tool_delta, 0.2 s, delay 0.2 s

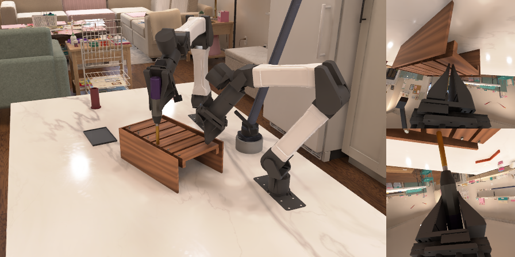R -114 445 1198, -28 50 -82, 95 0 -32, 30. L 48 558 1200, -62 78 6, -10 0 -100, 5. Camera 1443, 0 40 92, 100 0 0

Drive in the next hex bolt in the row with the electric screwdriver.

R500500500500500500490 L500500500
